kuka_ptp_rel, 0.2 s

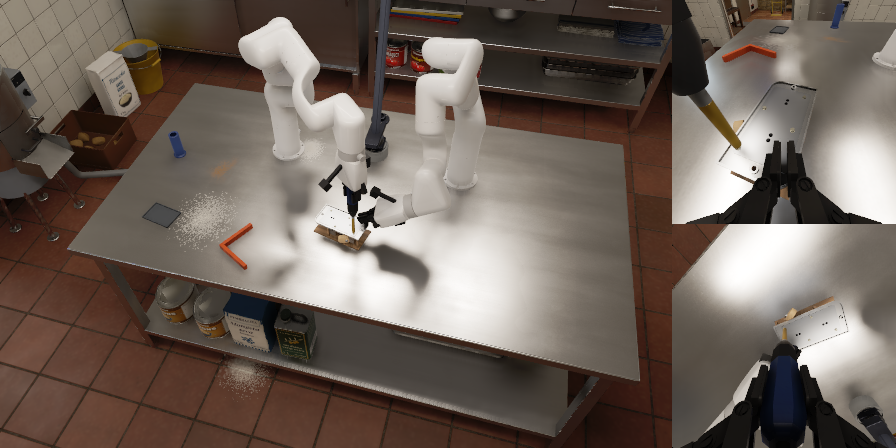R joints 9 14 38 99 -10 69 88, 451 37 1009, 2 0 -100, -61 -79 -1, 32. L joints 76 18 -59 150 105 70 -153, 393 64 840, 9 -88 -47, -99 -11 0, 6. Camera 1519 353 2156, -62 -22 -76, -28 96 -4

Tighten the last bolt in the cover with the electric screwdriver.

R: PTP_REL {A1 0.03, A2 0.06, A3 -0.06, A4 0.47, A5 -0.06, A6 -0.52, A7 0.08}
R: GRIP(0.6)
L: GRIP(8.1)
